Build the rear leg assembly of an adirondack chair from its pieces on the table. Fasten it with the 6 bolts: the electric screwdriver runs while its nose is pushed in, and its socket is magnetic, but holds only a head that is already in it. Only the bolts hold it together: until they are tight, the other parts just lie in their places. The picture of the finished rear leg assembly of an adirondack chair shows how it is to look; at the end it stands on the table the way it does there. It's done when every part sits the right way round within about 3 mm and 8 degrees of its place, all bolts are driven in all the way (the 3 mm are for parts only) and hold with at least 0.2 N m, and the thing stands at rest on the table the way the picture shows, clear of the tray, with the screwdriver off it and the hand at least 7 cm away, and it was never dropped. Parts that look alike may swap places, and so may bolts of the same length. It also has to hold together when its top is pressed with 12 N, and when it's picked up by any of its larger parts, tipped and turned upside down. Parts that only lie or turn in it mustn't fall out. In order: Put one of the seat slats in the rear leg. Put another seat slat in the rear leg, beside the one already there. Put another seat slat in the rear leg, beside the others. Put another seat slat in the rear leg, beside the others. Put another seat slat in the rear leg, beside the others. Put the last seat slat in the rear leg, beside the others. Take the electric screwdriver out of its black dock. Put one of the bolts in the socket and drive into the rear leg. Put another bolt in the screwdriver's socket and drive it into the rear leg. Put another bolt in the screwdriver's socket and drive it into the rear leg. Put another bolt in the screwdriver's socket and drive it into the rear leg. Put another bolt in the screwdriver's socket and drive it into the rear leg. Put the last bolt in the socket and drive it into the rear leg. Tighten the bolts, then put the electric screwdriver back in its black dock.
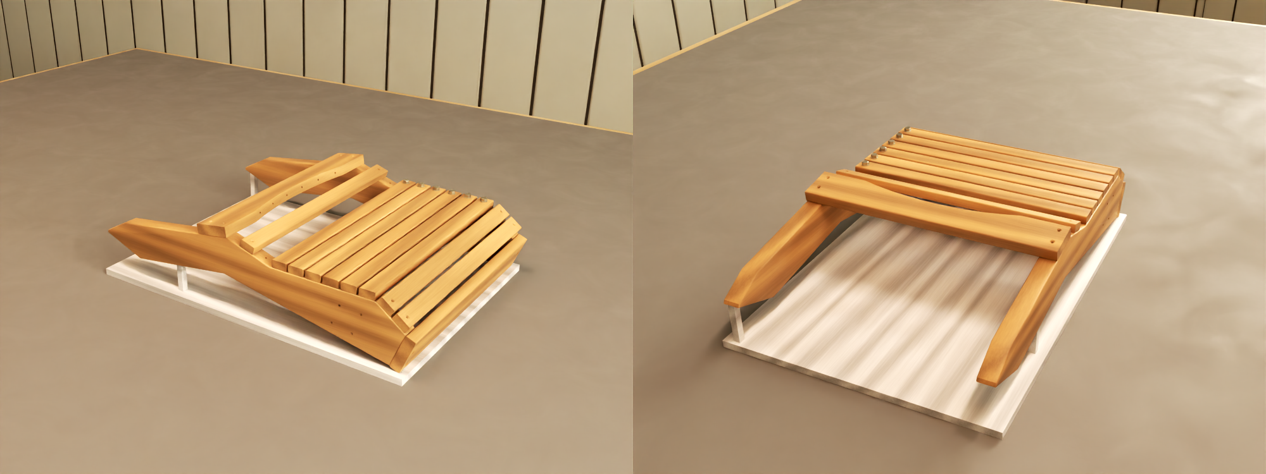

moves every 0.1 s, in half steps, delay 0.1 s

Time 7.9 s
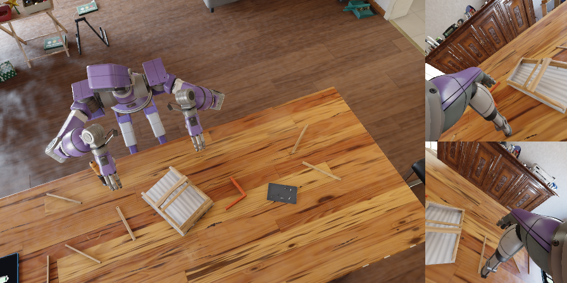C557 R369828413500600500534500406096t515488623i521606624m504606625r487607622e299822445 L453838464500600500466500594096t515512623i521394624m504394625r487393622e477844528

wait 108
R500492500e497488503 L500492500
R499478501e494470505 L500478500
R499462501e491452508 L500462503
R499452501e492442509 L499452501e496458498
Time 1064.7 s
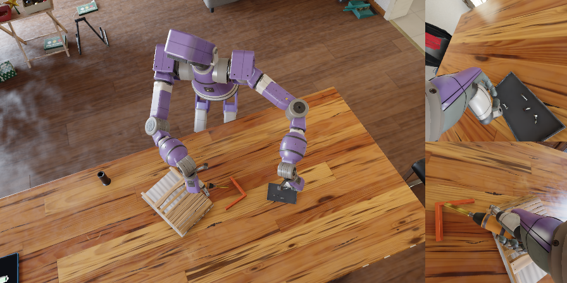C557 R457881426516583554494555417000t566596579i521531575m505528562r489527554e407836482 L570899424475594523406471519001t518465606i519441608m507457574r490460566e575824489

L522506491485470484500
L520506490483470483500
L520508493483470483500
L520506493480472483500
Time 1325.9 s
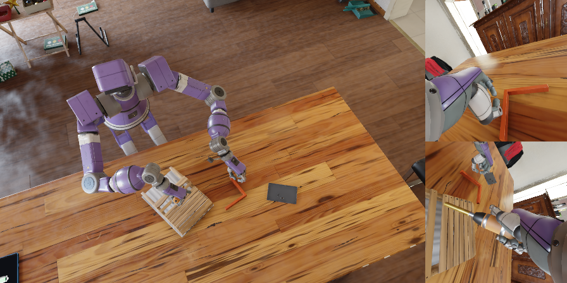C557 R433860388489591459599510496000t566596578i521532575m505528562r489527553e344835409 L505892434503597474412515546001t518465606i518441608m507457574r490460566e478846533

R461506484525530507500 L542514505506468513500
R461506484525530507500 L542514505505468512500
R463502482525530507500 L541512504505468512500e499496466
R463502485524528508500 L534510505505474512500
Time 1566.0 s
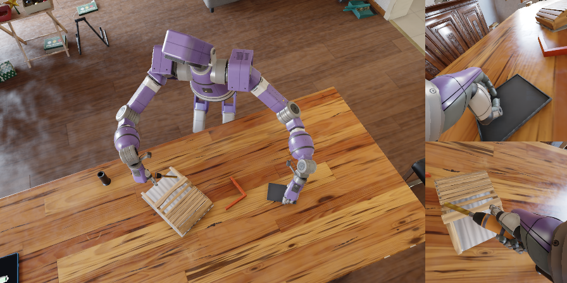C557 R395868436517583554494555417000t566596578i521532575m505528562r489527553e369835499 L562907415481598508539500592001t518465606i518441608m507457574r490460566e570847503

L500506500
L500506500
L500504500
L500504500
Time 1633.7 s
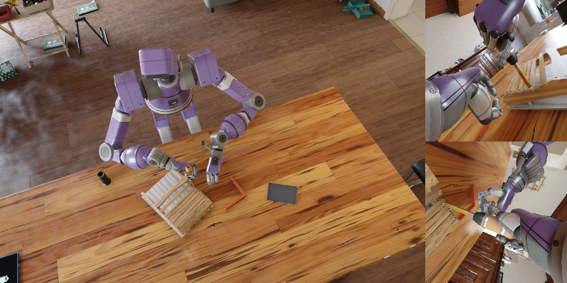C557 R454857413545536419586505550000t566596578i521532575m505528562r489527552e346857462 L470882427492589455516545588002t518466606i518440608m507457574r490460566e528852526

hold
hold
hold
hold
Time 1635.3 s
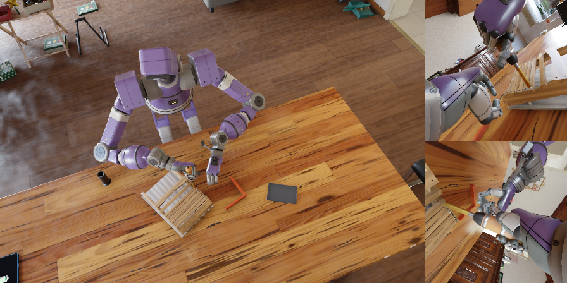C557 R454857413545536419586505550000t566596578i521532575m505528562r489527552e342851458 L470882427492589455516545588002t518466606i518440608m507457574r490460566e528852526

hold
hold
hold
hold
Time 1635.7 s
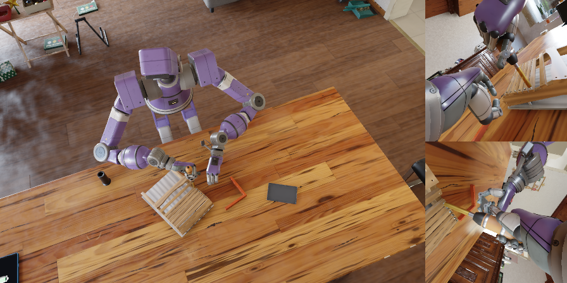C557 R454857413545536419586505551000t566596578i521532575m505528562r489527552e342851458 L470882427492589455516545588002t518466606i518440608m507457574r490460566e528852526

hold
hold
hold
hold
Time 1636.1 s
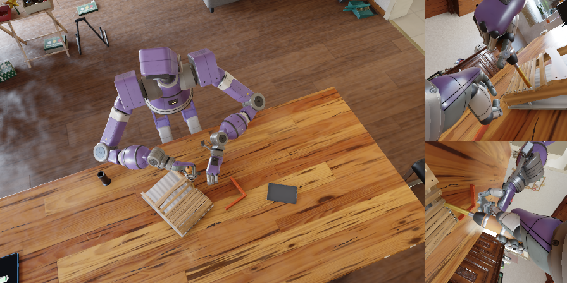C557 R454857413545536419586505551000t566596578i521532575m505528562r489527552e342851458 L470882427492589455516545588002t518466606i518440608m507457574r490460566e528852526

hold
hold
hold
hold
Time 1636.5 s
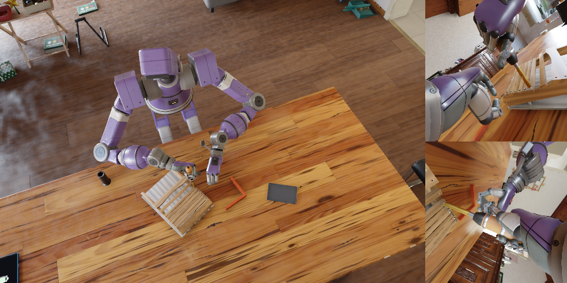C557 R454857413545536419586505551000t566596578i521532575m505528562r489527552e342851458 L470882427492589455516545588002t518466606i518440608m507457574r490460566e528852526

hold
hold
hold
hold
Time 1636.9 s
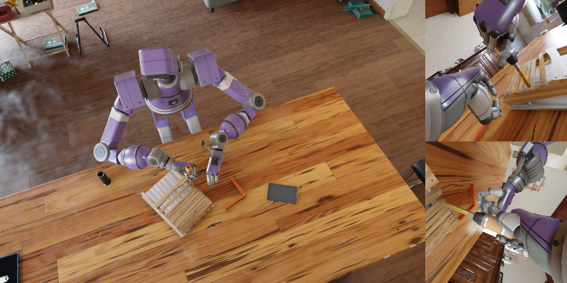C557 R454857413545536419586505551000t566596578i521532575m505528562r489527552e342851458 L470882427492589455516545588002t518466606i518440608m507457574r490460566e528852526

hold
hold
hold
hold
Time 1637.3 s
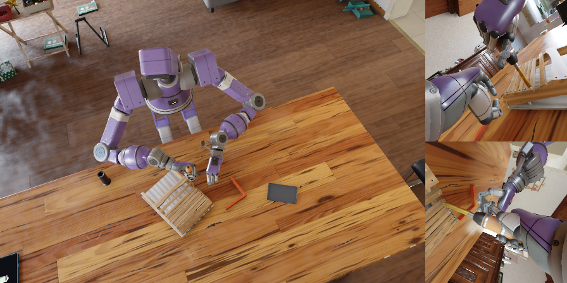C557 R454857413545536419586505551000t566596578i521532575m505528562r489527552e342851458 L470882427492589455516545588002t518466606i518440608m507457574r490460566e528852526

hold
hold
hold
hold
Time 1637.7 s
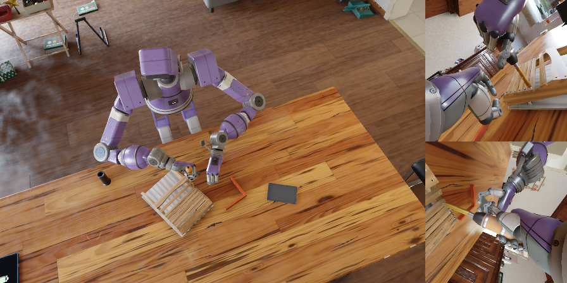C557 R454857413545536419586505551000t566596578i521532575m505528562r489527552e342851458 L470882427492589455516545588002t518466606i518440608m507457574r490460566e528852526

hold
hold
hold
hold
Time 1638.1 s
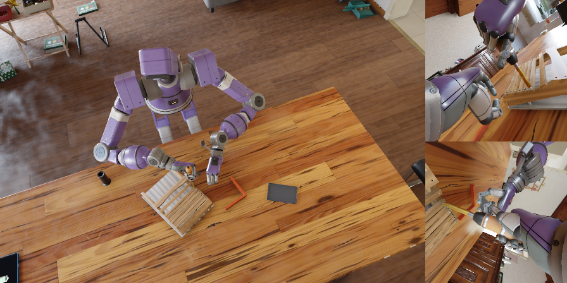C557 R454857413545536419586505551000t566596578i521532575m505528562r489527552e342851458 L470882427492589455516545588002t518466606i518440608m507457574r490460566e528852526

hold
hold
hold
hold
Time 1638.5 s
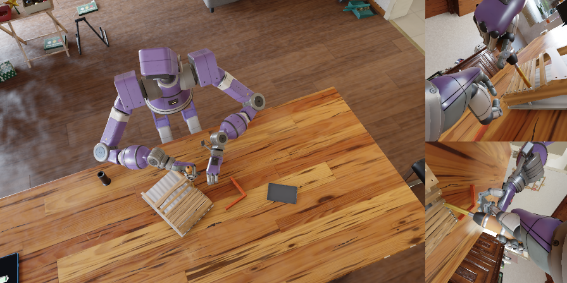C557 R454857413545536419586505550000t566596578i521532575m505528562r489527552e342851458 L470882427492589455516545588002t518466606i518440608m507457574r490460566e528852526

hold
hold
hold
hold
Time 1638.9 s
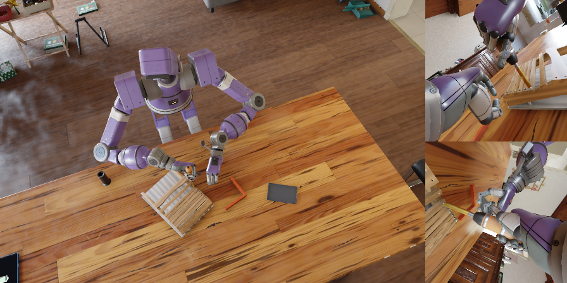C557 R454857413545536419586505550000t566596578i521532575m505528562r489527552e342851458 L470882427492589455516545588002t518466606i518440608m507457574r490460566e528852526

hold
hold
hold
hold
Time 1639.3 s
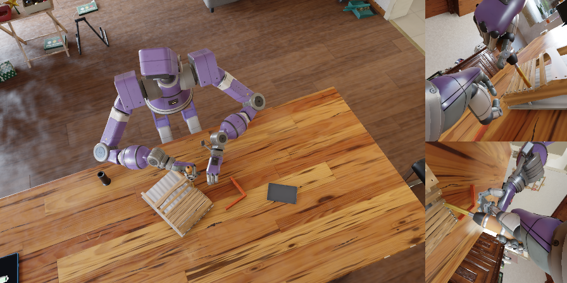C557 R454857413545536419586505550000t566596578i521532575m505528562r489527552e342851458 L470882427492589455516545588002t518466606i518440608m507457574r490460566e528852526

hold
hold
hold
hold
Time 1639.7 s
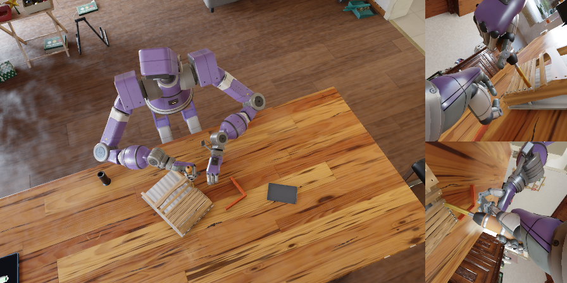C557 R454857413545536419586505550000t566596578i521532575m505528562r489527552e342851458 L470882427492589455516545588002t518466606i518440608m507457574r490460566e528852526

hold
hold
hold
hold
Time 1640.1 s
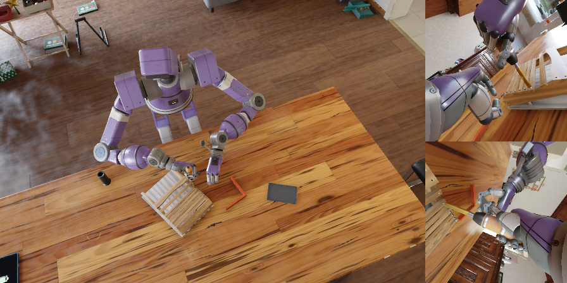C557 R454857413545536419586505550000t566596578i521532575m505528562r489527552e342851458 L470882427492589455516545588002t518466606i518440608m507457574r490460566e528852526

hold
hold
hold
hold
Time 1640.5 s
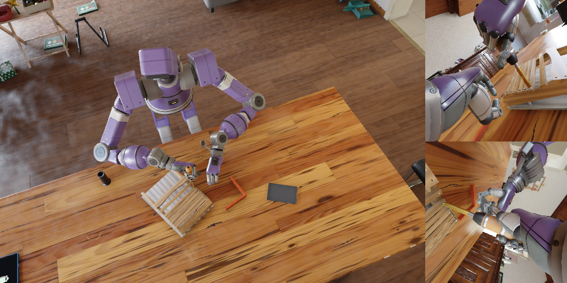C557 R454857413545536419586505550000t566596578i521532575m505528562r489527552e342851458 L470882427492589455516545588002t518466606i518440608m507457574r490460566e528852526

hold
hold
hold
hold
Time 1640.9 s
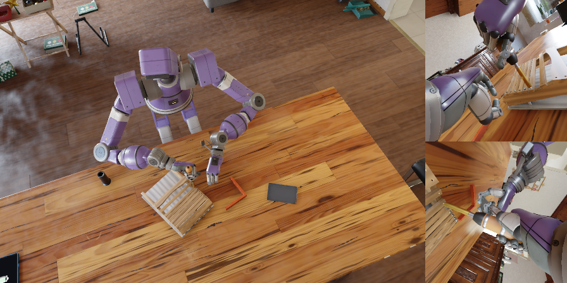C557 R454857413545536419586505550000t566596578i521532575m505528562r489527552e342851458 L470882427492589455516545588002t518466606i518440608m507457574r490460566e528852526

hold
hold
hold
hold
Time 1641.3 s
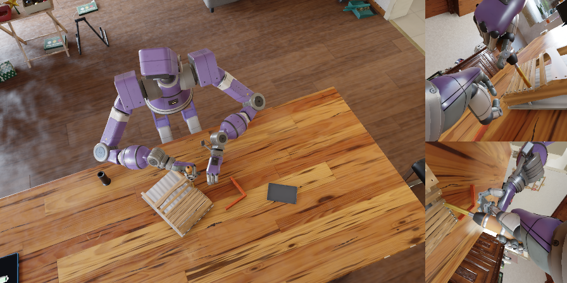C557 R454857413545536419586505550000t566596578i521532575m505528562r489527552e342851458 L470882427492589455516545588002t518466606i518440608m507457574r490460566e528852526

hold
hold
hold
hold
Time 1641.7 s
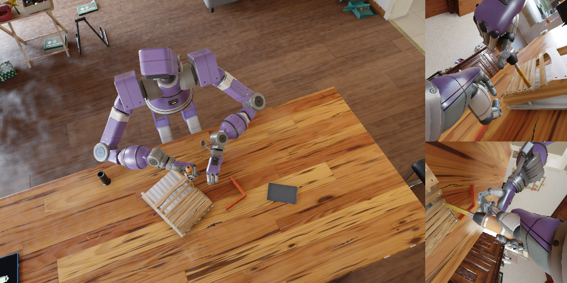C557 R454857413545536419586505550000t566596578i521532575m505528562r489527552e342851458 L470882427492589455516545588002t518466606i518440608m507457574r490460566e528852526

hold
hold
hold
hold
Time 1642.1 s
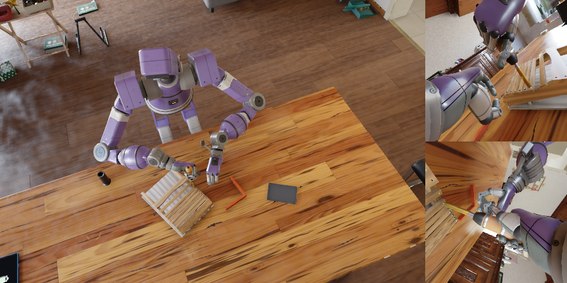C557 R454857413545536419586505550000t566596578i521532575m505528562r489527552e342851458 L470882427492589455516545588002t518466606i518440608m507457574r490460566e528852526

hold
hold
hold
hold
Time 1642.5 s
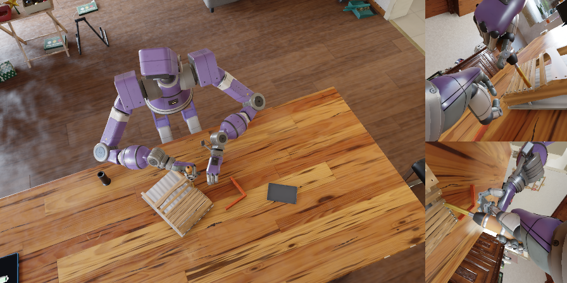C557 R454857413545536419586505550000t566596578i521532575m505528562r489527552e342851458 L470882427492589455516545588002t518466606i518440608m507457574r490460566e528852526

hold
hold
hold
hold
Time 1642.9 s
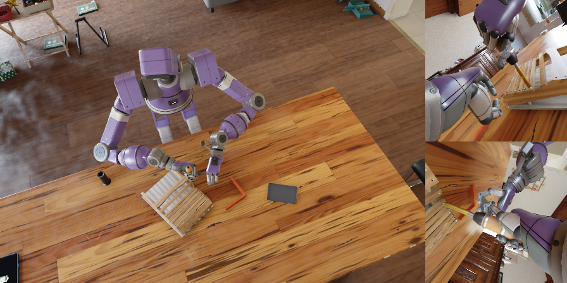C557 R454857413545536419586505550000t566596578i521532575m505528562r489527552e342851458 L470882427492589455516545588002t518466606i518440608m507457574r490460566e528852526

hold
R500504500
R500506500
R501508499
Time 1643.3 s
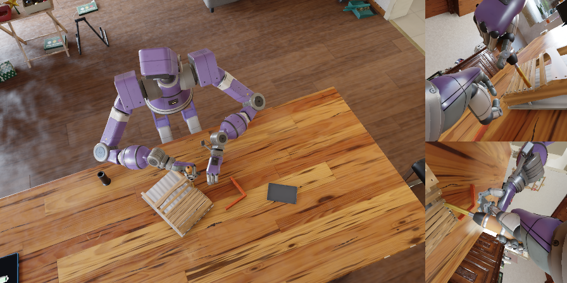C557 R454857413545536419586505550000t566596578i521531575m505528562r489527552e342851458 L470882427492589455516545588002t518466606i518440608m507457574r490460566e528852526

hold
R501506499
hold
R500508500
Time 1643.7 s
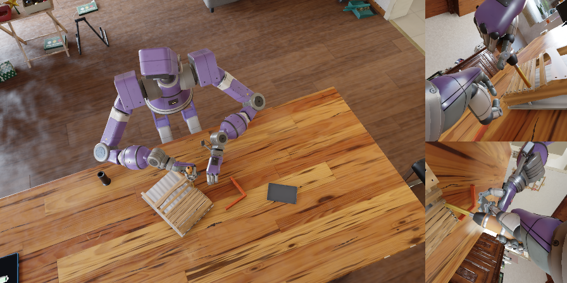C557 R454857413545537419586505551000t566596578i521531575m505528562r489527552e343851458 L470882427492589455516545588002t518466606i518440608m507457574r490460566e528852526

R501508499500500500500
hold
hold
R499508499
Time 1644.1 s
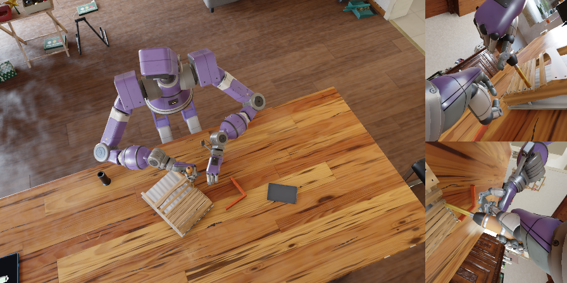C557 R454857413545537419586505551000t566596578i521531575m505528562r489527552e343850457 L470882427492589455516545588002t518466606i518440608m507457574r490460566e528852526

hold
R500508500
R500508500
hold
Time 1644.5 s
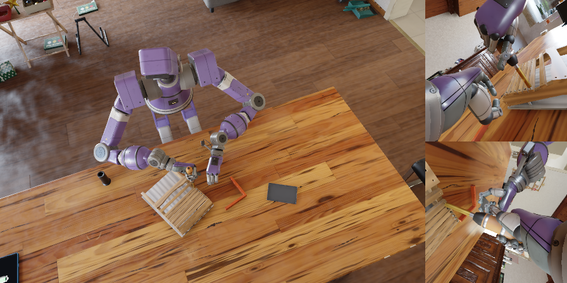C557 R454858413545537419586505551000t566596578i521531575m505528562r489527552e343850457 L470882427492589455516545588002t518466606i518440608m507457574r490460566e528852526

R500508500
R500510500
hold
hold
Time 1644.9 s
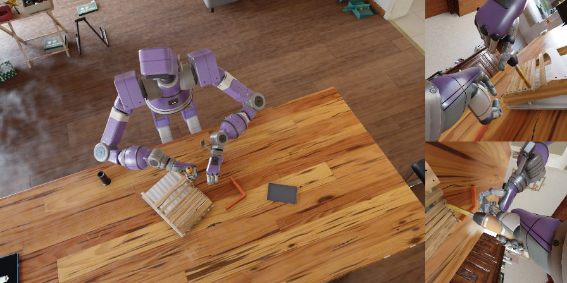C557 R454858413546537419586505551000t566596578i521531575m505528562r489527552e343851458 L470882427492589455516545588002t518466606i518440608m507457574r490460566e528852526

hold
hold
hold
hold
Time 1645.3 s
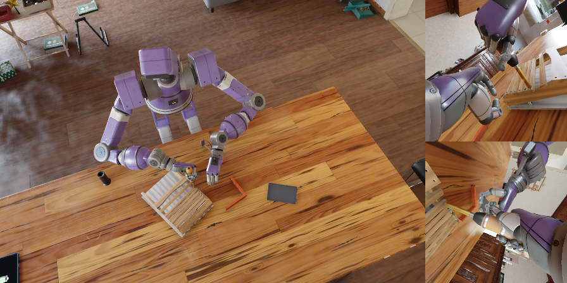C557 R454858413545537419586505551000t566596578i521531575m505528562r489527552e343851458 L470882427492589455516545588002t518466606i518440608m507457574r490460566e528852526

hold
Re489476488
hold
R499506499
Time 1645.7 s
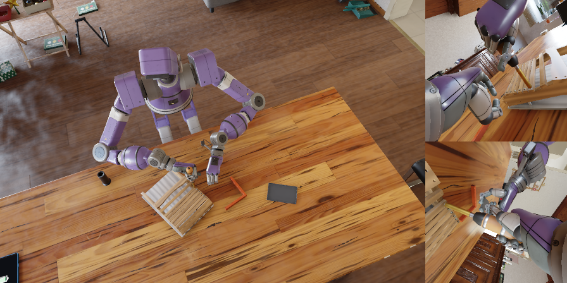C557 R454858413545537419586505551000t566596578i521531575m505528562r489527552e342847456 L470881427492589455516545588002t518466606i518440608m507457574r490460566e528852526

hold
hold
hold
hold
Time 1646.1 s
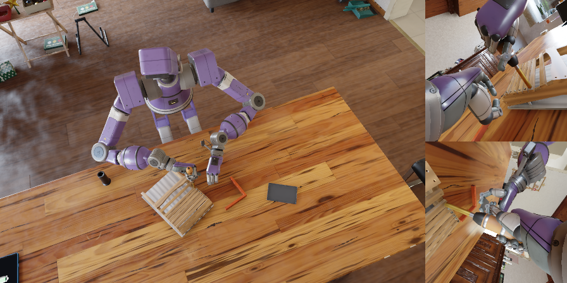C557 R454858413546537419586505551000t566596578i521531575m505528562r489527552e342847456 L470882427492589455516545588002t518466606i518440608m507457574r490460566e528852526

hold
hold
hold
hold
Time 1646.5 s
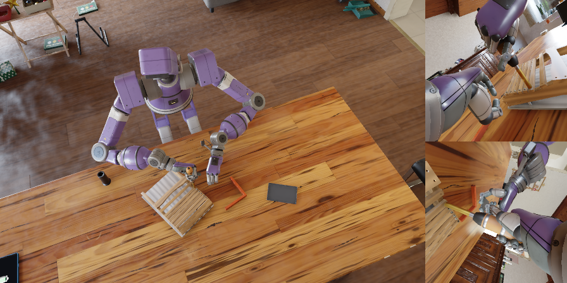C557 R454858413546537419586505551000t566596578i521531575m505528562r489527552e342847456 L470882427492589455516545588002t518466606i518440608m507457574r490460566e528852526

hold
hold
hold
hold
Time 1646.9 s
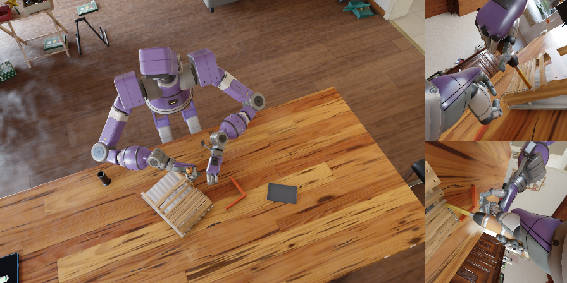C557 R454858413546537419586505551000t566596578i521531575m505528562r489527552e341847456 L470882427492589455516545588002t518466606i518440608m507457574r490460566e528852526

hold
hold
hold
hold
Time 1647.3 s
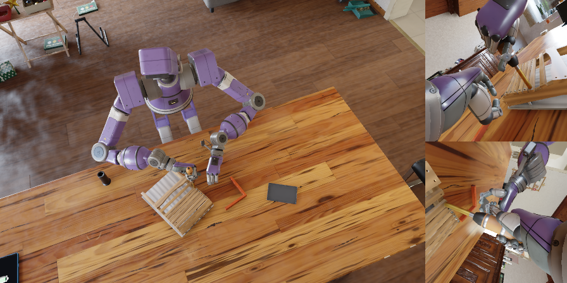C557 R454858413546537419586505551000t566596578i521531575m505528562r489527552e342847456 L470882427492589455516545588002t518466606i518440608m507457574r490460566e528852526

hold
hold
hold
hold
